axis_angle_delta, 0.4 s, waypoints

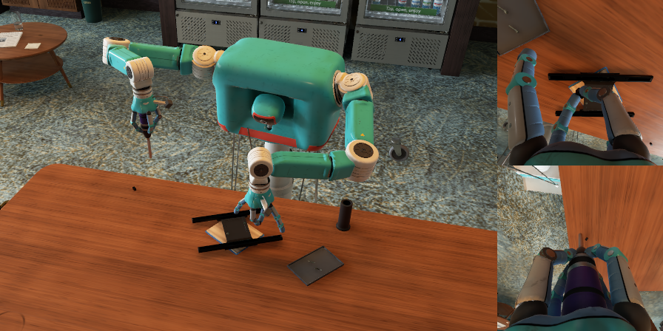R 357 -338 262, -2 0 -100, 78 -62 -1, 23, tips 0 -15 122, 18 0 122, 0 21 122, -18 0 122. L 495 124 127, -1 0 -100, 99 -14 -1, 3, tips 0 8 123, 79 0 120, 0 -9 124, -79 0 120. Base. Camera 1568 542 1156, -75 -32 -58, -39 92 1

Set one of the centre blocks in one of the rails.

right position: 0.0 0.0 0.1; gripper: 0.7; thumb: 0.0 2.2 -1.4; index: -3.8 0.3 -3.6; middle: 0.1 -4.0 -3.4; ring: 3.6 0.4 -3.0
left position: 0.8 -3.3 -2.1; rotation: 0.00 -0.01 1.00 27.8; gripper: 0.0; thumb: 0.0 -0.6 -0.3; index: 0.1 0.0 0.0; middle: 0.0 0.9 -0.5; ring: 0.0 0.0 0.0
base: 0.0 0.0 0.0
